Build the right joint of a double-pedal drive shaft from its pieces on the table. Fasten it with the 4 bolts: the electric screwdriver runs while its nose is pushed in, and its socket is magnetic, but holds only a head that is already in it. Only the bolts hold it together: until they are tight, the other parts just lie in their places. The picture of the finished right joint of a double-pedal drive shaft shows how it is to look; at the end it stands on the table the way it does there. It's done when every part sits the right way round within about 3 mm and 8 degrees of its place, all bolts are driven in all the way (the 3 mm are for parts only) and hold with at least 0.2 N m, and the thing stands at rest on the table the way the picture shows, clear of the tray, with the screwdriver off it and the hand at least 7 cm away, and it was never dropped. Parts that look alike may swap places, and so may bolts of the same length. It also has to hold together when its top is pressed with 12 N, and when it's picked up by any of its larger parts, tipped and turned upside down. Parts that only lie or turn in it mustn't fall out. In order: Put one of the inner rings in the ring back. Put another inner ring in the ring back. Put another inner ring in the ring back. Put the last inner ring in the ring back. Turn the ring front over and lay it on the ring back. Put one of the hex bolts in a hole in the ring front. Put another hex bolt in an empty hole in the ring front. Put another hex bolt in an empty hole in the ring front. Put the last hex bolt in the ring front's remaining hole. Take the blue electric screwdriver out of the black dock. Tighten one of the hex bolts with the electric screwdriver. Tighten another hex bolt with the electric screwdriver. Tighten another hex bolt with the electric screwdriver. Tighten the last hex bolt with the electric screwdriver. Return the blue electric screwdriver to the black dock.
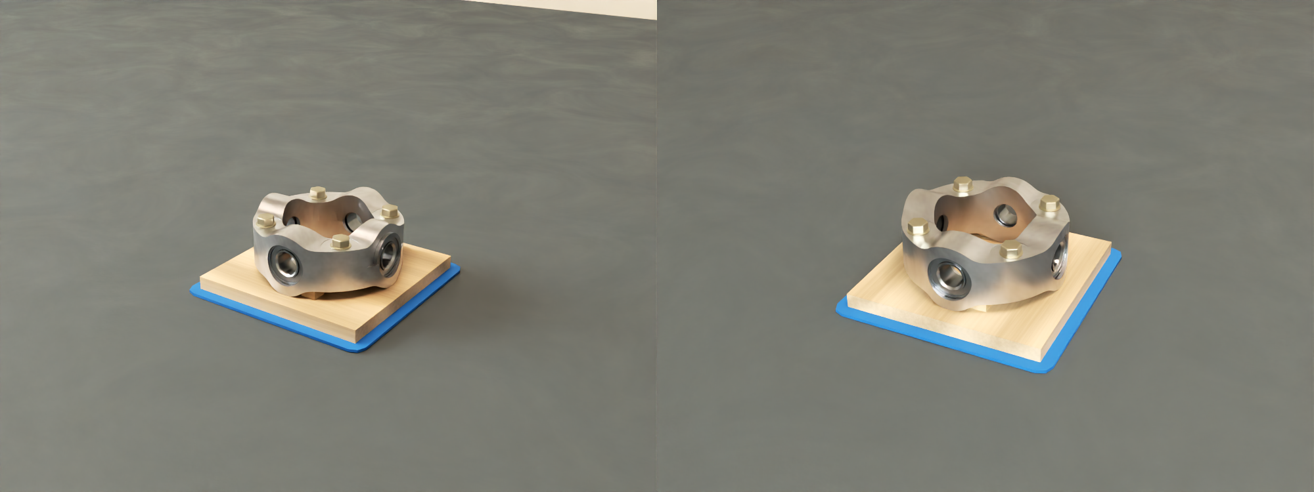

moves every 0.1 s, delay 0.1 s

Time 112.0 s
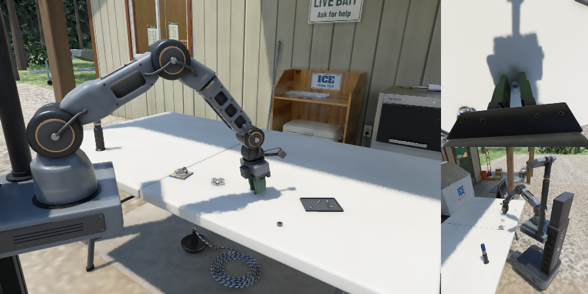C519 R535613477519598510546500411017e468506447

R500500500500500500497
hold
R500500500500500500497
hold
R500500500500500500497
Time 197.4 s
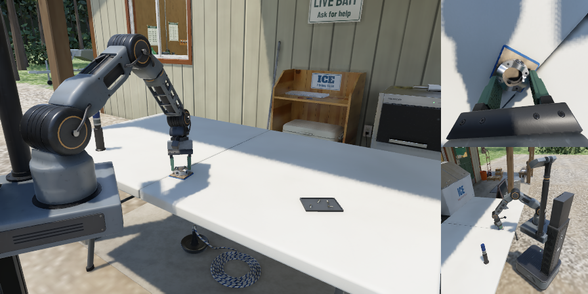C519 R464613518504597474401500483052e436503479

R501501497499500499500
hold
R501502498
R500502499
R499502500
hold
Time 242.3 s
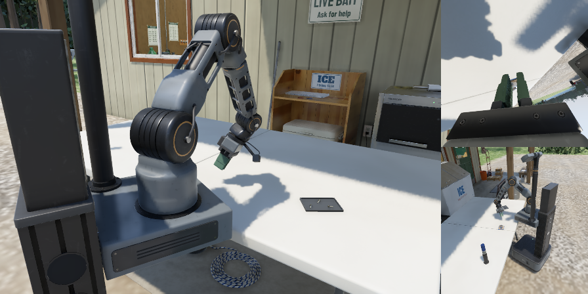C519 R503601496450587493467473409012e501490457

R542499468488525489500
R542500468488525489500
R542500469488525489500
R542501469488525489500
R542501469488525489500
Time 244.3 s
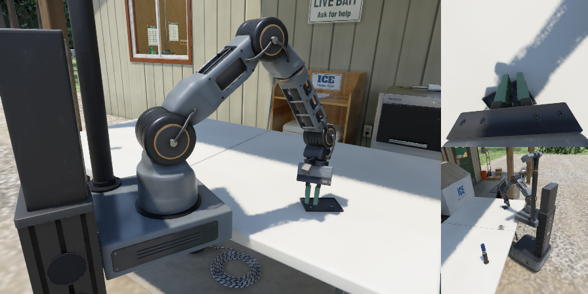C519 R569607445489595471407500535012e525495436

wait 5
R500500501
R501500502499501501500
R501501504497501501500
R502501505495500502500
R502501506491500504500
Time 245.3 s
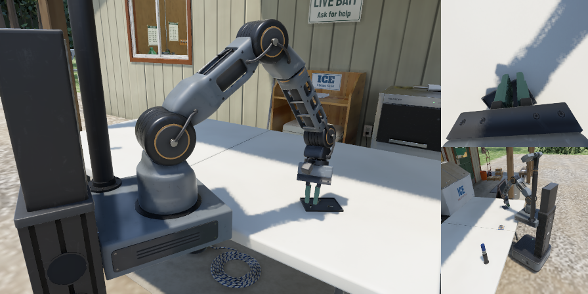C519 R569608446488594468407500536012e526497437

R502500506487500505500
R502501506484500506500
R502501506483500507500
R502503506484500507500
R502504505486500505500
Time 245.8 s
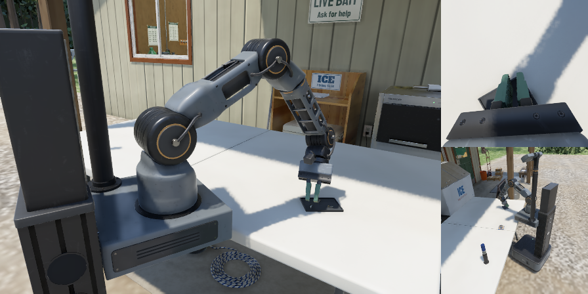C519 R571608449479582446407500536012e529505444

R501506504491500503500
R501508503
R500508501
R500507500
R500505500
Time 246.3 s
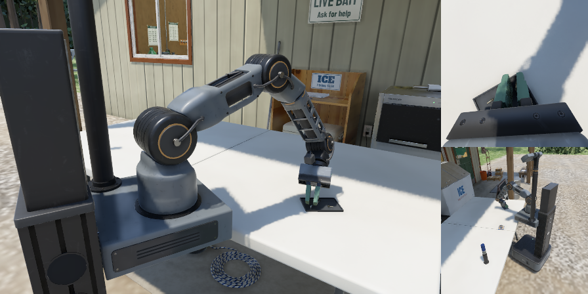C519 R571612451476575438407500536012e532515449

hold
hold
R500500500500500500488
hold
hold
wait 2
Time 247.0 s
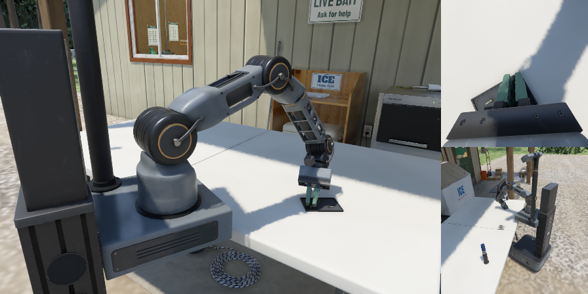C519 R571612451476575438407500536006e532516449

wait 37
R500499500
R500497500
R501494504500499500500
R501490510502496500500
R496487520503490504500
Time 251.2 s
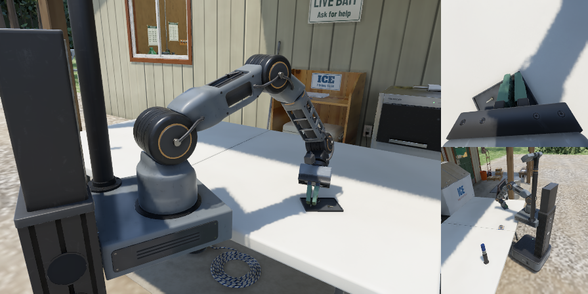C519 R571610453477575438406500534006e531514449

R487486530505481510500
R479489536505475514500
R474491535505473517500
R472494531504473518500
R472494528504473519500
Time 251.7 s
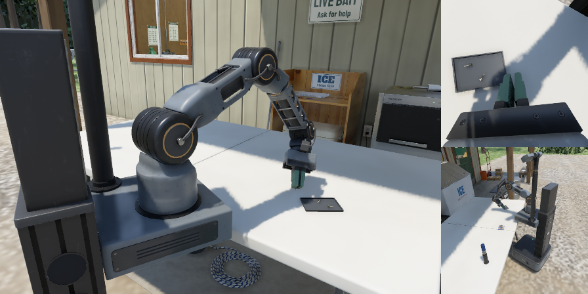C519 R561604469485576437404474492006e522510458

R471496526503473519500
R470497526502474519500
R469497527502474519500
R469497527502473519500
R468497525502473519500
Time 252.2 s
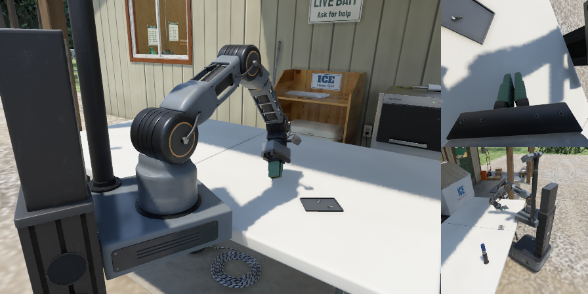C519 R547603482490574434429448453006e514509464

R467498523502474519500
R466498523502473519500
R466498523501473519500
R465498524501473519500
R464500523501473519500
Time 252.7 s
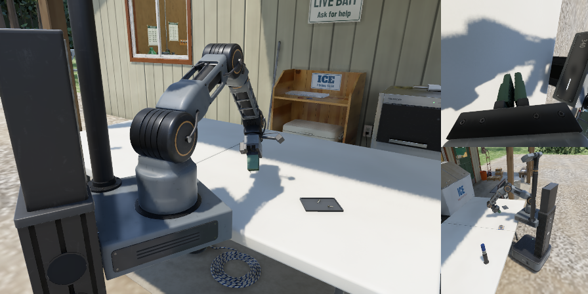C519 R528601496498574432486433427006e501508472

R465500522501474519500
R466500521500474519500
R466499521500473519500
R465499521500473519500
R464499521500473519500
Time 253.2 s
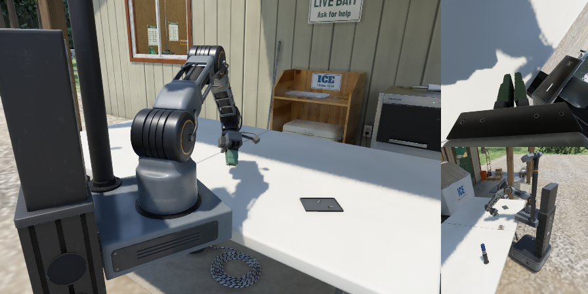C519 R509601507505574433544438434006e489510477

R464500521500473519500
R463500521500473519500
R462502520499473519500
R463503518499473518500
R464504518499473518500
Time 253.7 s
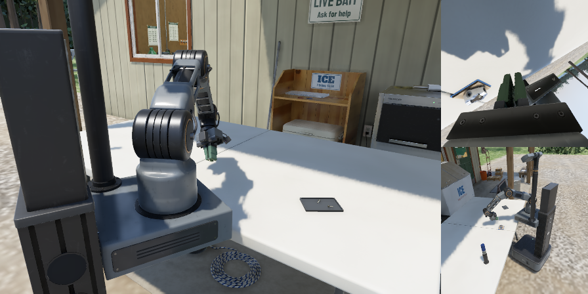C519 R492602517511576436583458464006e480513481

R463505517499473518500
R461506515498473518500
R459507512498472518500
R460510507497473517500
R466511502496478514500
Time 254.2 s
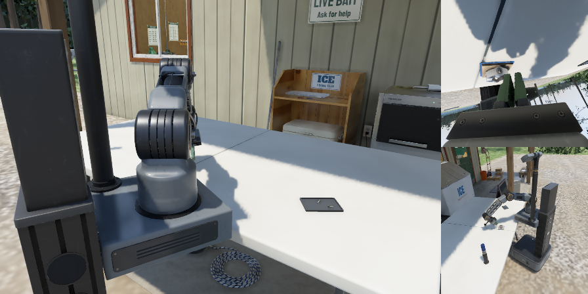C519 R470605525517578440598491516006e466520484

R475511497496486509500
R485508495497493504500
R494505495498497501500
hold
R500501499
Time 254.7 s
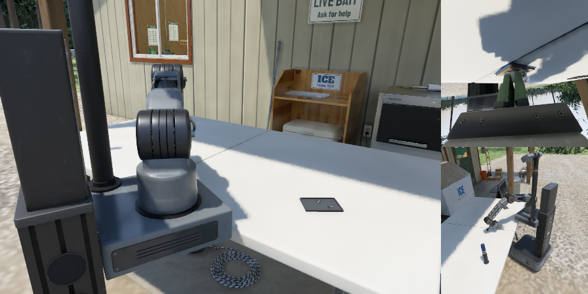C519 R462609523519577439595500530006e461523484

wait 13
R500501500
hold
R500502500
R500502500
R500502500
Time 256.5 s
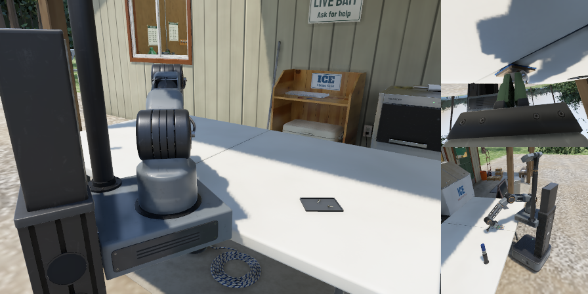C519 R462609523519577439595500530006e461523484

R500502500
hold
R500501500
R500501500
R500502500
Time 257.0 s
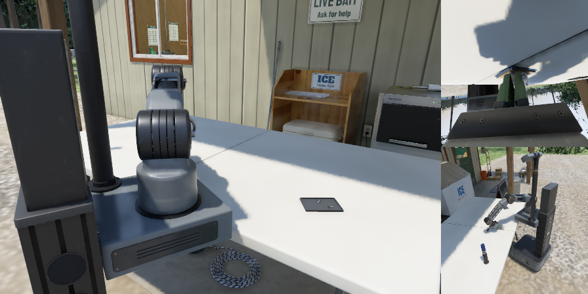C519 R462610523519577439595500530006e461524485

R500502500
hold
R500501500
R500501500
R500502500
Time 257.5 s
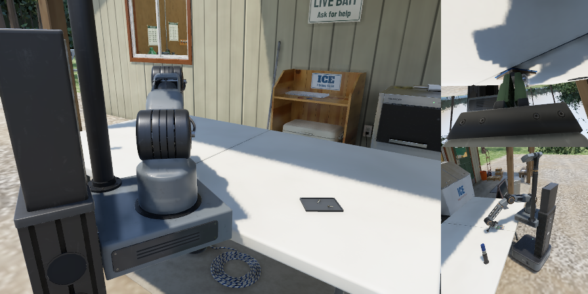C519 R462611523519577439595500530006e461525485

hold
hold
hold
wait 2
R500500500500500500514
R500500500500500500506
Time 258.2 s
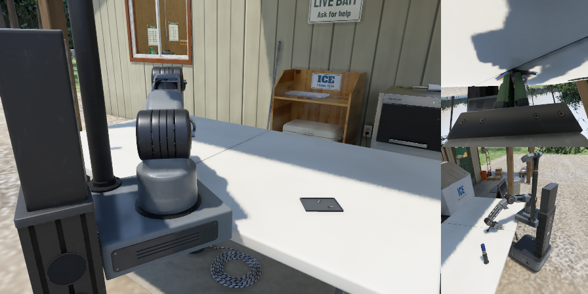C519 R462612523519577439595500530006e461525485

hold
hold
hold
hold
hold
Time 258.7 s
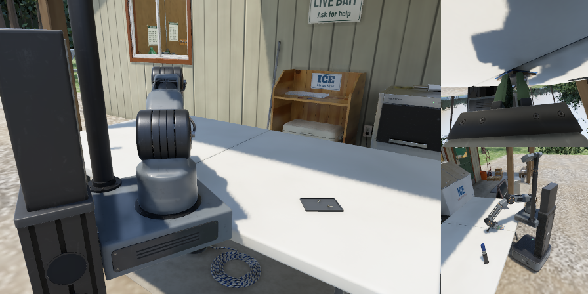C519 R462612523519577439595500530012e461525485

hold
hold
hold
hold
hold
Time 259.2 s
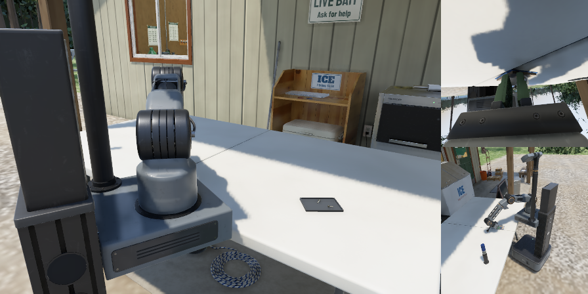C519 R462612523519577439595500530012e461525485

hold
hold
hold
hold
hold
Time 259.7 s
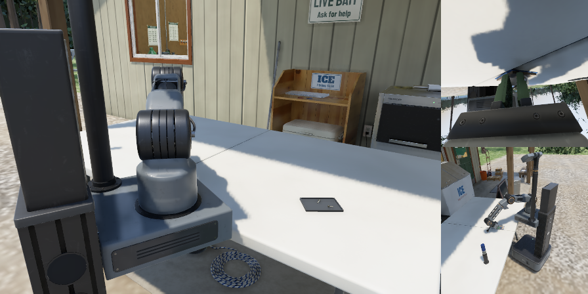C519 R462612523519577439595500530012e461525485

hold
hold
hold
hold
hold
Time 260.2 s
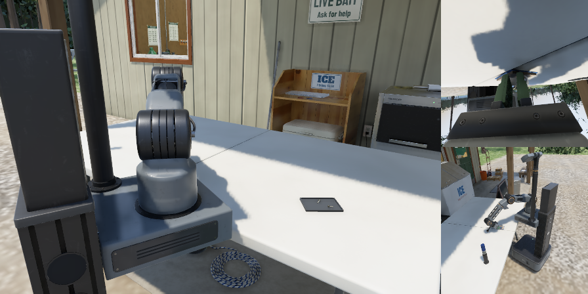C519 R462612523519577439595500530012e461525485

hold
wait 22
R500499500
R500497501
R503493503501501500500
R507488507503504499500
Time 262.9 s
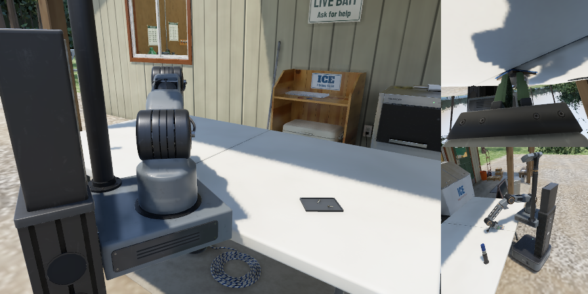C519 R462611524519577439595500530012e461524485

R516486508505510496500
R529486504506519492500
R540487498507526488500
R543489493506530485500
R540492490504530485500
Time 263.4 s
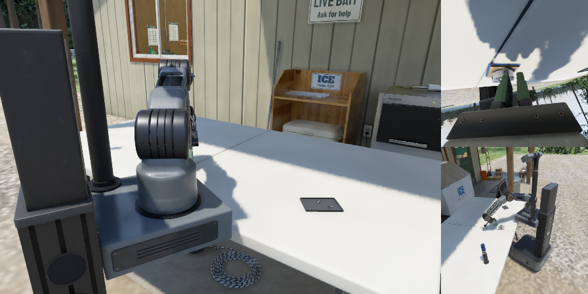C519 R473605525513580442599488505012e469518483

R539494488503530485500
R538495485503530485500
R537496483503530485500
R536497482503530485500
R535497483502530486500
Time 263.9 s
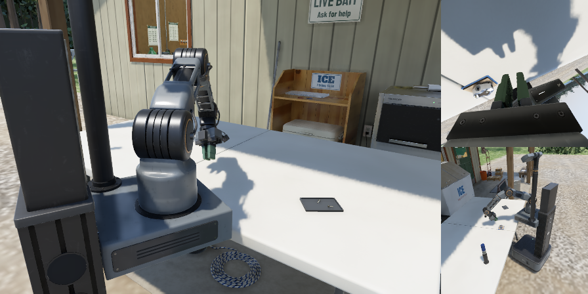C519 R495602518503582443577462449012e484509478

R536497483502530486500
R536497483502530485500
R536497482501530485500
R534497482501530486500
R533498480501530487500
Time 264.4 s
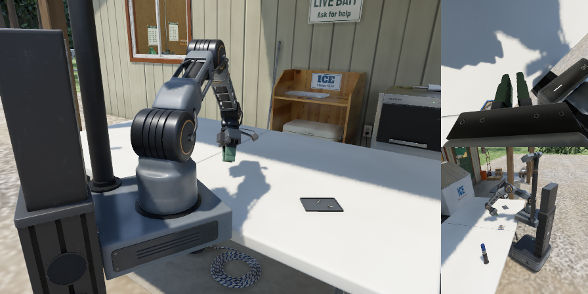C519 R512600510496584447532451419012e493505474

R533499480501531486500
R533500480501531486500
R533500480500530487500
R533499480500530487500
R532500478500531487500
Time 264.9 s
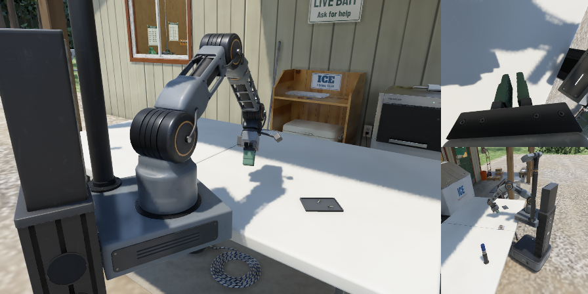C519 R529600499488587453473451417012e503502466

R531500478500531487500
R532499478500531487500
R532499478500531488500
R531500477500531488500
R530501476500531488500
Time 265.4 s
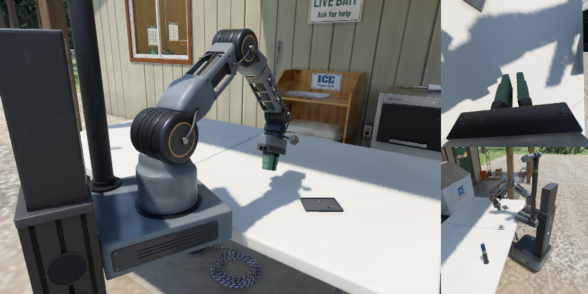C519 R548600487484591462419465452012e514499456

R530502476499531488500
R531502476499531489500
R531503475499531489500
R529503475499531489500
R528504474499532489500
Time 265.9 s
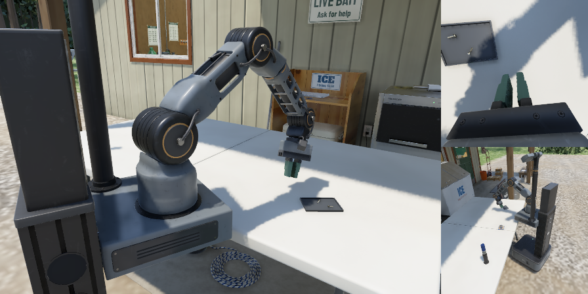C519 R562601475483594469402482499012e520499450

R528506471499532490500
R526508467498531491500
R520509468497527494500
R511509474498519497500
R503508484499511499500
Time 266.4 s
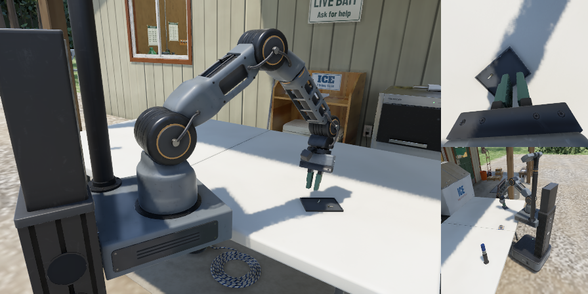C519 R575604460484595475415499552012e527501441

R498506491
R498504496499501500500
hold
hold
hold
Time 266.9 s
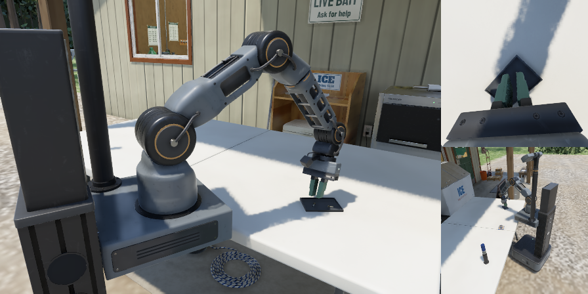C519 R576607455482595475420500560012e529501439

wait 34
R500499500
hold
R500497499
R498494497500498500500
R496493492500495500500
